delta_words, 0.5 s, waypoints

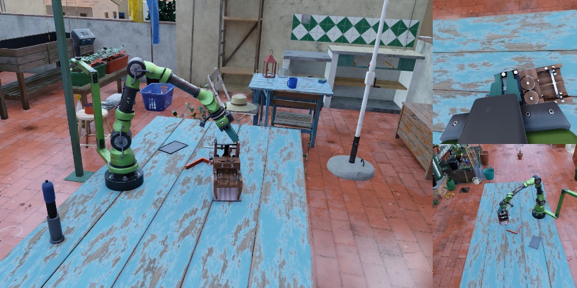R 105 595 1433, 58 81 2, 0 2 -100, 11. Camera 811, 2 40 92, 100 -4 0

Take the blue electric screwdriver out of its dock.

R left 30 up 43 near 18 cw 2 tipleft 1 open 40
